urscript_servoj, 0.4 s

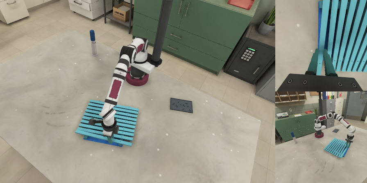R joints -17 61 61 -17 68 -113, 504 163 42, -1 3 -100, -94 -34 0, 17. Camera 809 435 902, -59 -30 -75, -54 84 9
servoj([-0.2982, 1.0682, 1.0624, -0.2916, 1.1929, -1.9683])
rq_move(202)

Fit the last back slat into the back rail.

servoj([-0.2984, 1.0849, 1.0615, -0.2853, 1.1733, -1.9620])
rq_move(254)
